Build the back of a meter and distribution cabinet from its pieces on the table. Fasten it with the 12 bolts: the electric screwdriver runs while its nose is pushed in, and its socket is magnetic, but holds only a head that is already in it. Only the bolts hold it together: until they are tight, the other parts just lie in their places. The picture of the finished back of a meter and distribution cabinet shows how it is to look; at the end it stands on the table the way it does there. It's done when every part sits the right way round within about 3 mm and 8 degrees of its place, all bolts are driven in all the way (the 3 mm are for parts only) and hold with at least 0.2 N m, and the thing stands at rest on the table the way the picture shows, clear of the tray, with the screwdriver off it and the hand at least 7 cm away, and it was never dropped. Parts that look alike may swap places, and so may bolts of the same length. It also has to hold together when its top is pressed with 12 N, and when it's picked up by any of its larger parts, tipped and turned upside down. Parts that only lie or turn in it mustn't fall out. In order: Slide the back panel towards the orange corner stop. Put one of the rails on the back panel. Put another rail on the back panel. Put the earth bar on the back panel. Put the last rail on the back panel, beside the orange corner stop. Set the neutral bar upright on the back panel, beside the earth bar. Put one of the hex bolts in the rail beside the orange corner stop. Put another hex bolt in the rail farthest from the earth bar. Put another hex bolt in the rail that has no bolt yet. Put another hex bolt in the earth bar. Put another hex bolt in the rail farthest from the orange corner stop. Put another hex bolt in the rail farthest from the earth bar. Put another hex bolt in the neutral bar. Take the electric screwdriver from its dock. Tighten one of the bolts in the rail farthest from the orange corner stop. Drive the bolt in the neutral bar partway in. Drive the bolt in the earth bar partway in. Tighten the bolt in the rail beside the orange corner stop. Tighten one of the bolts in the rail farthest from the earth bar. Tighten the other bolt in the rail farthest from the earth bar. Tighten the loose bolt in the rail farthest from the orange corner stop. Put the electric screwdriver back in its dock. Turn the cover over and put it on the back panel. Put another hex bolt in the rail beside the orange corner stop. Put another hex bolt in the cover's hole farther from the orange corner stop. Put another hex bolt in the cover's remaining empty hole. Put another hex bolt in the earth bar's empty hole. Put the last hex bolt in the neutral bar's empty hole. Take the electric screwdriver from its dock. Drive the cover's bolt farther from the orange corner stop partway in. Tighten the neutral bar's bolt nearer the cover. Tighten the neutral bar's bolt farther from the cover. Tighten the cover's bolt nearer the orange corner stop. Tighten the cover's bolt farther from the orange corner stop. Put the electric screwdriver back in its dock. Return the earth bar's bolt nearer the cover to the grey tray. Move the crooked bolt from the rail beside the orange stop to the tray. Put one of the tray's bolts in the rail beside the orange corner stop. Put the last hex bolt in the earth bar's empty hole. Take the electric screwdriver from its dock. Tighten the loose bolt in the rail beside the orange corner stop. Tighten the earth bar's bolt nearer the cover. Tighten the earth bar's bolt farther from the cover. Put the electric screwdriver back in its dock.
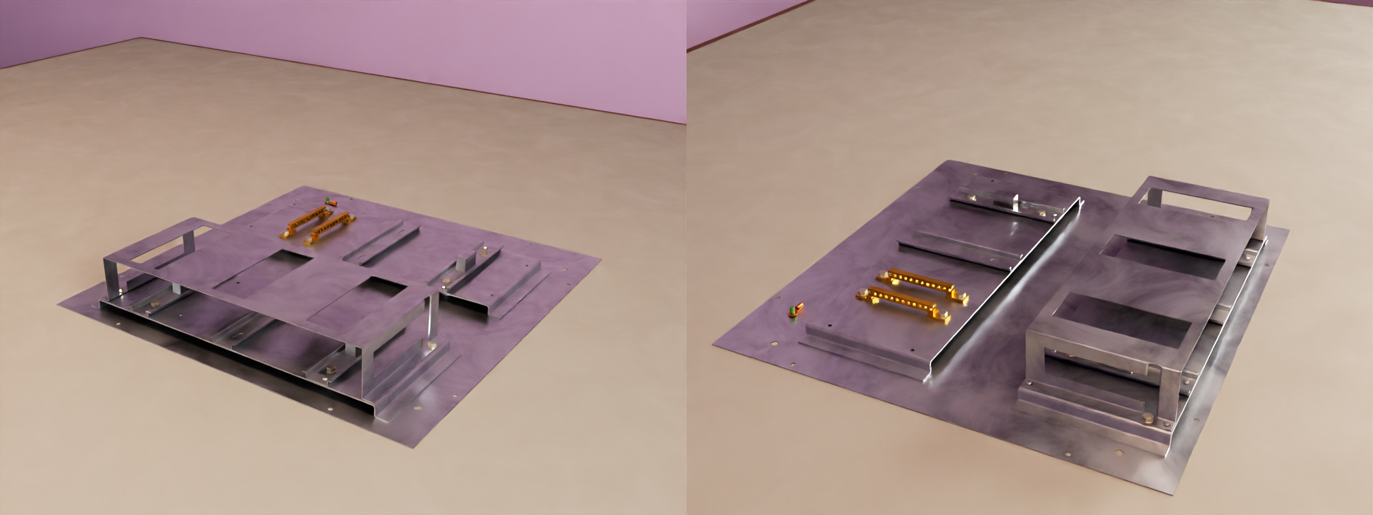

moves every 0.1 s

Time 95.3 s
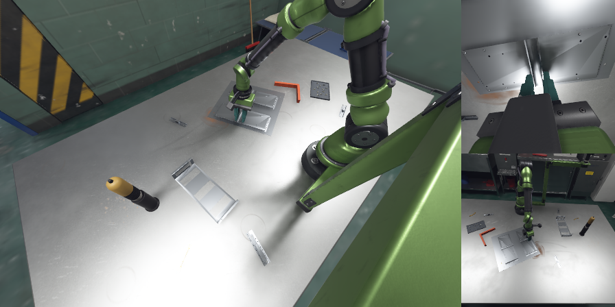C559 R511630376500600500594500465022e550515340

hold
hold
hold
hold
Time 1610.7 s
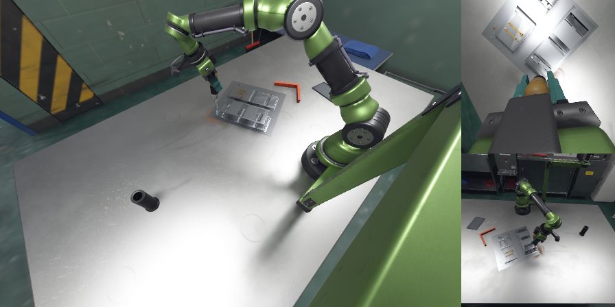C559 R486596388538590520550499413037e539534357

R500500499
hold
hold
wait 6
R501500500
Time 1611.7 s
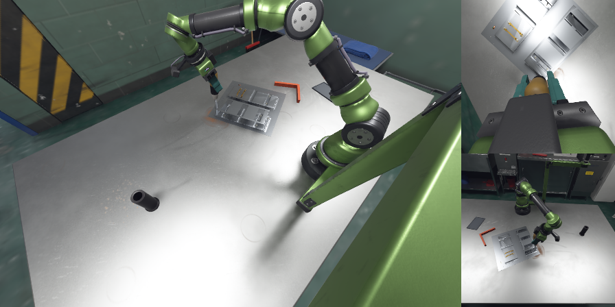C559 R486596387538590520550499413037e539534357

R501500501
R500500501
R500501500
hold
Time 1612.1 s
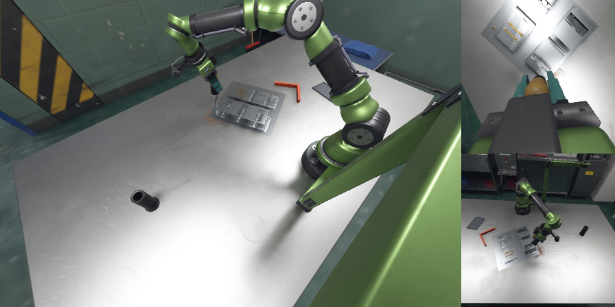C559 R486597388538590520550499413037e539534357

R500500500
R500500500
Re501502504
hold
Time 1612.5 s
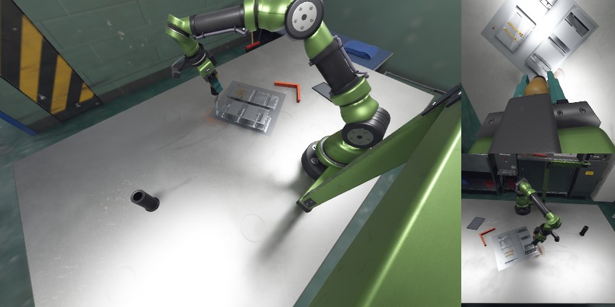C559 R486597388538590520550499413037e539534358

hold
hold
hold
hold
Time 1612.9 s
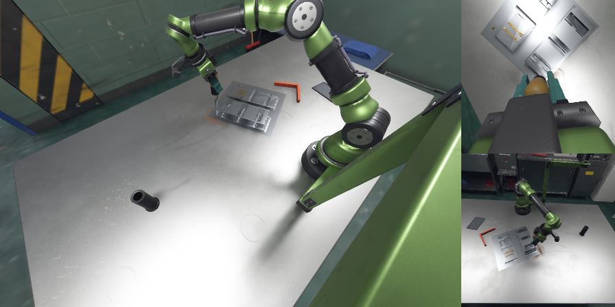C559 R486597388538590520550499413037e539534358

hold
hold
hold
hold
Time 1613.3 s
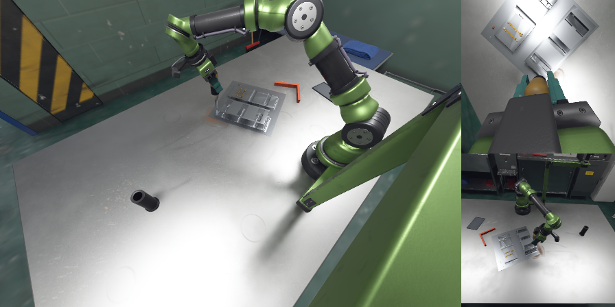C559 R486597388538590520550499413037e539534358

hold
hold
R500501500
R500502500
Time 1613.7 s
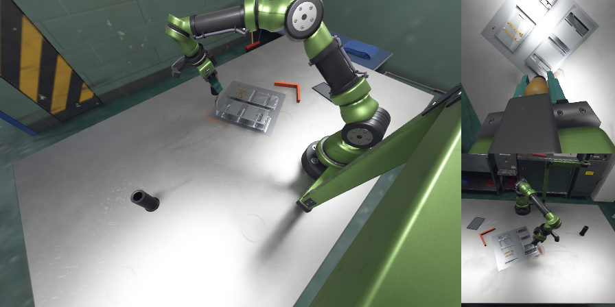C559 R486597388538590520550499413037e539534358

R500504500
R500506500
R501506500
hold
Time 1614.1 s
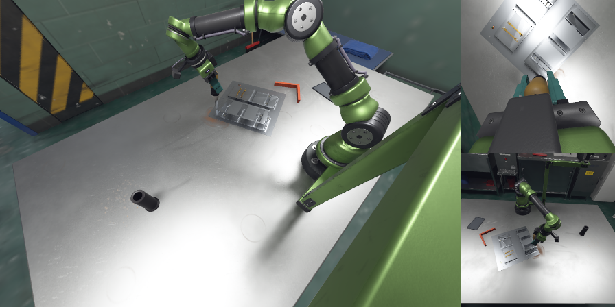C559 R486598388538590520549499413037e539534359

hold
hold
hold
hold
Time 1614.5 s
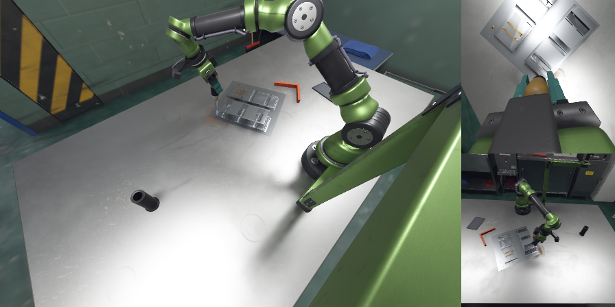C559 R486598388538590520550499413037e540534359

R501504500
hold
hold
hold
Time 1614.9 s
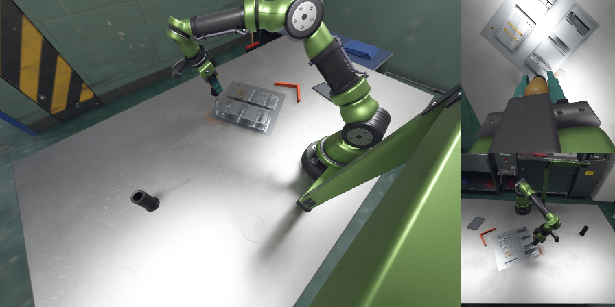C559 R486598388538590520549499413037e540534359

hold
R500504500
hold
hold
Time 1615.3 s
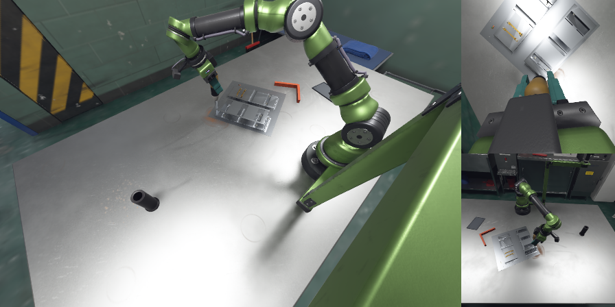C559 R486598388538590520549499413037e539534359

R501504500
hold
R500504500
hold
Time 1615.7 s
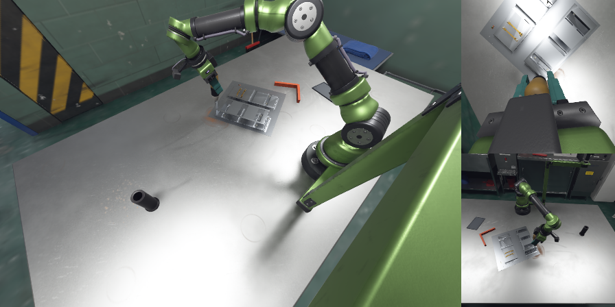C559 R486598388538590520550499413037e539534359

hold
hold
hold
hold
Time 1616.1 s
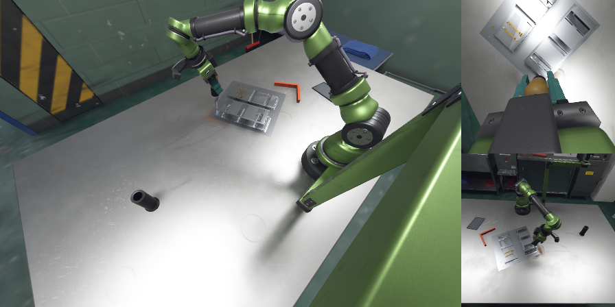C559 R486598388538590520549499413037e539534359

R500502500
R501501500
R501500500
R500499500
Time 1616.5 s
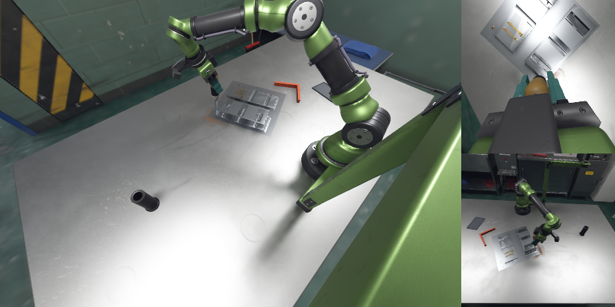C559 R486598388538590520550499413037e540534358

R500499500
R500498500
hold
R500497500
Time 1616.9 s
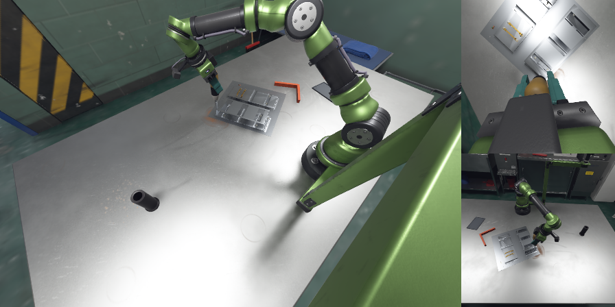C559 R486597388538590520550499413037e539534358

R500496500
hold
R500494500
R500494500
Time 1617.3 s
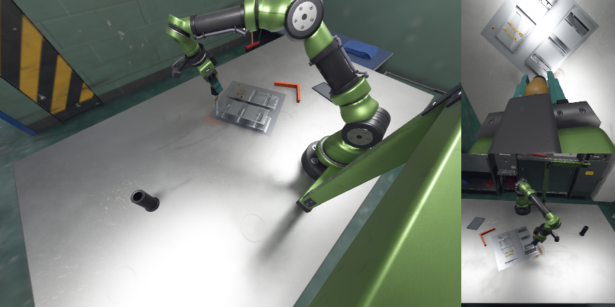C559 R486596388538590520550499413037e540534358

R499494499
R498492500
R498491501
R499493500
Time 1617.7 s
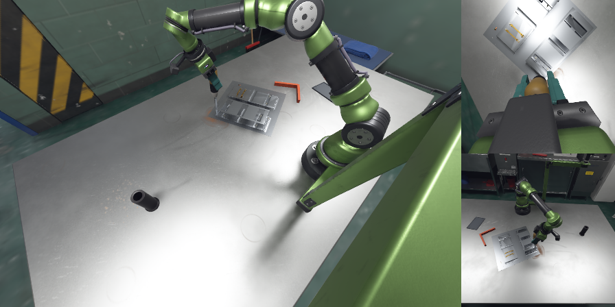C559 R486593388538590520549499413037e539533357

hold
hold
R500499500
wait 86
R500494499
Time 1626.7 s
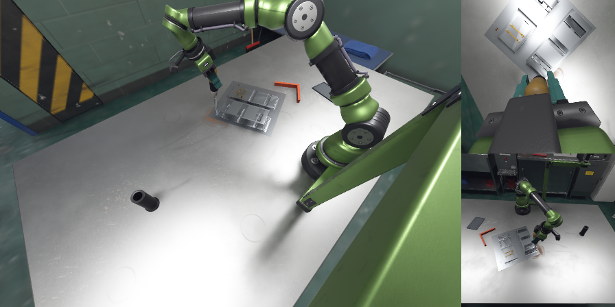C559 R486592388538590520550498413037e539533357

R499488499500499500500
R496484493500494500500
R492482484500488500500
R487481473500480500500
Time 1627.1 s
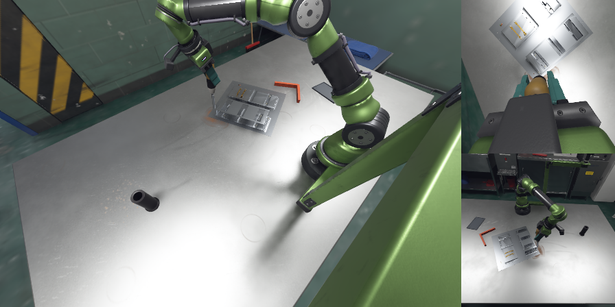C559 R483585383535590525561499421037e539531353

R483481465500474500500
R480481460500469500500
R478482456500467500500e504487483
R477484454500466500500
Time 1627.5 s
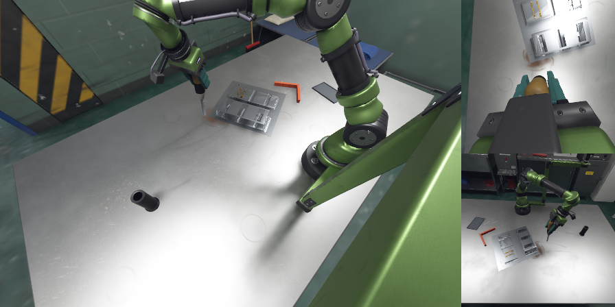C559 R474578364519590538591498458037e541524345

R477485453500465500500
R477487453500465500500
R478488455500465500500
R478490455500465500500
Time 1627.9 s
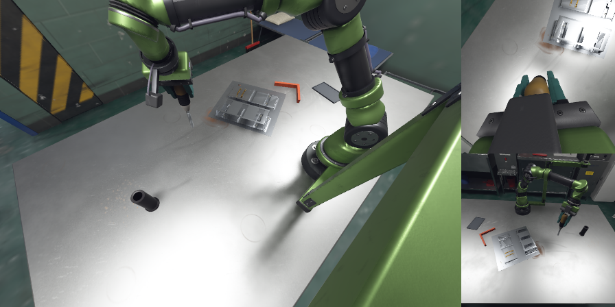C559 R464572344497590543599498512037e541521337

R476491454499465500500e498499492
R475492454499465500500
R475493455500465500500
R475495454500465501500
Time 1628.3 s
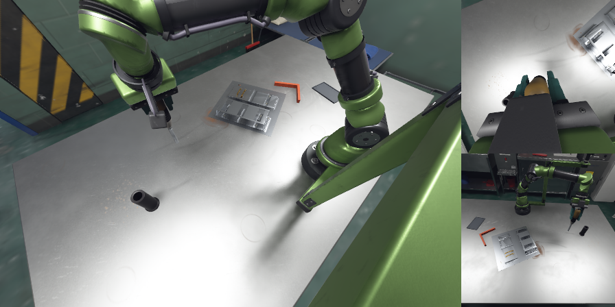C559 R453569323475590535579498562037e539521333

R475497454499465501500
R476498454500465500500e486512495
R476498454500465500500
R476500455499465500500
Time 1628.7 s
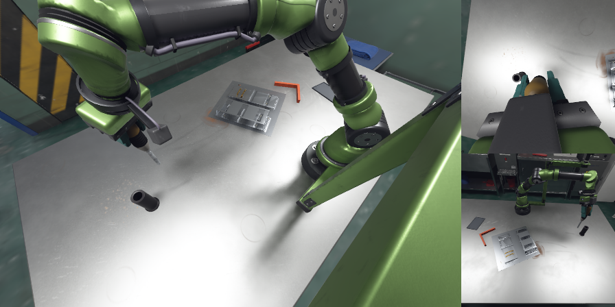C559 R442568302461590517535498593037e534526330

R476502456500465501500
R477504458500466501500
R479506461500468500500
R483513470499476500500
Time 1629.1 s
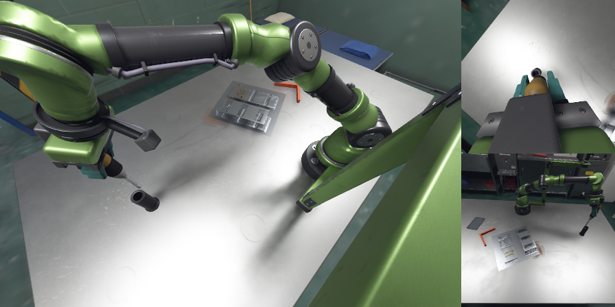C559 R433571284457590496486498599037e526535322

R489521482499485500500
R494528492500493500500
R498533498
R500536502500500500500e495510517
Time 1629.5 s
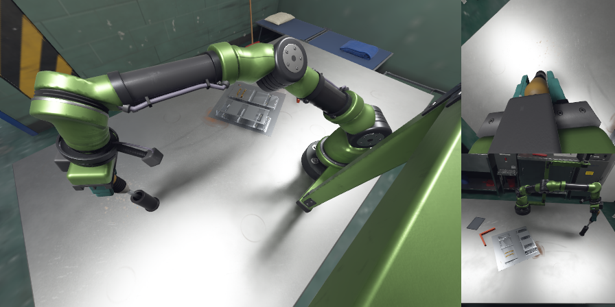C559 R430584281458590492477498597037e522540322

R501536502
R501530501
R501522500
R500515500
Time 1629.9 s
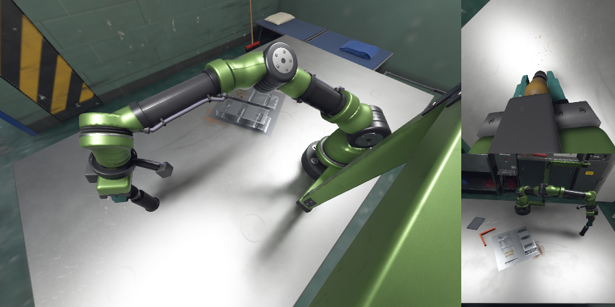C559 R430597281458590491476498597037e521544327

R499510500
R500505500
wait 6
R498501501500500501523
hold
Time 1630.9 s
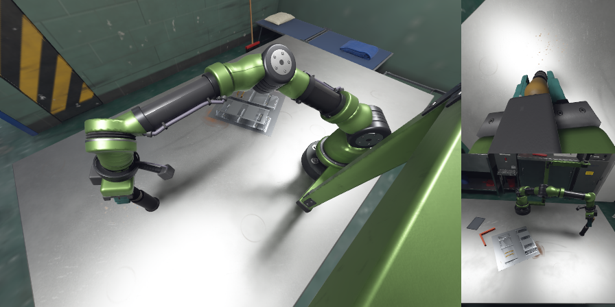C559 R431599281458590491476499597037e520545328

hold
hold
R500501500
hold
